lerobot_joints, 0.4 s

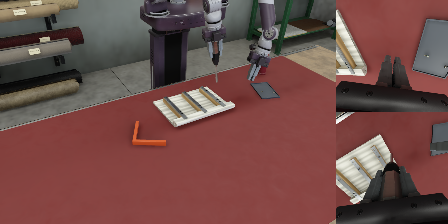R joints -12 30 9 114 21 25 10, 425 -78 990, 4 17 -99, 30 94 17, 33. L joints -1 42 45 66 39 31 -58, 486 110 847, 2 -33 -95, 42 86 -29, 8. Torso joints 771. Base. Camera 1409 -864 1543, -71 39 -58, 48 88 1
{"right_j1.pos": -11.8, "right_j2.pos": 29.9, "right_j3.pos": 8.5, "right_j4.pos": 114.1, "right_j5.pos": 21.4, "right_j6.pos": 24.6, "right_j7.pos": 9.9, "right_grip.pos": 35, "left_j1.pos": -0.9, "left_j2.pos": 42.0, "left_j3.pos": 45.4, "left_j4.pos": 65.9, "left_j5.pos": 39.0, "left_j6.pos": 31.0, "left_j7.pos": -58.4, "left_grip.pos": 8, "t1.pos": 771.0, "forward.pos": 0.0, "left.pos": 0.0, "turn_left.pos": 0.0}

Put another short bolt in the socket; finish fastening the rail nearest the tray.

{"right_j1.pos": -17.0, "right_j2.pos": 32.2, "right_j3.pos": 7.1, "right_j4.pos": 112.0, "right_j5.pos": 2.6, "right_j6.pos": 27.0, "right_j7.pos": 17.3, "right_grip.pos": 0, "left_j1.pos": 0.7, "left_j2.pos": 46.7, "left_j3.pos": 45.4, "left_j4.pos": 56.9, "left_j5.pos": 28.7, "left_j6.pos": 35.9, "left_j7.pos": -89.8, "left_grip.pos": 9, "t1.pos": 771.1, "forward.pos": 0.0, "left.pos": 0.0, "turn_left.pos": 0.0}
